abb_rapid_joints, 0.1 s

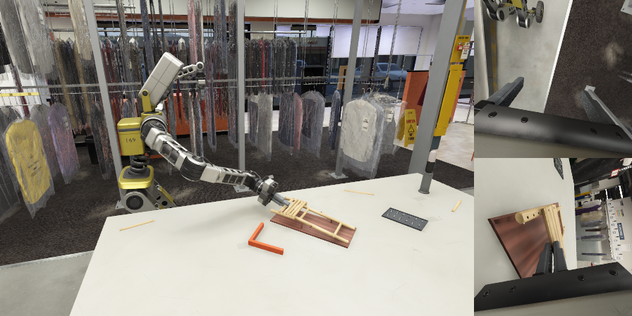R joints 58 58 -84 80 0 -68 18, 574 -525 61, 61 -72 -34, 22 -26 94, 5. L joints -7 128 23 80 127 -108 7, 360 439 416, 0 0 -100, -1 100 0, 110. Torso joints 346. Base. Camera 130 -1431 630, 23 91 -34, 97 -25 -2
T_ROB_R: MoveAbsJ [58.3,58.1,-83.7,80.1,-0.4,-68.0,17.6], vmax, fine, tool0;
T_ROB_R: g_MoveTo 5.0;
T_ROB_L: MoveAbsJ [-6.8,128.1,23.3,79.9,126.7,-108.0,6.6], vmax, fine, tool0;
T_ROB_L: g_MoveTo 110.0;
Set_torso [345.7];
Set_base [0.0,0.0,0.0];

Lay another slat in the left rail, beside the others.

T_ROB_R: MoveAbsJ [58.2,58.2,-83.7,80.3,-0.4,-68.1,17.7], vmax, fine, tool0;
T_ROB_R: g_MoveTo 0.0;
Set_base [-0.1,0.0,0.0];
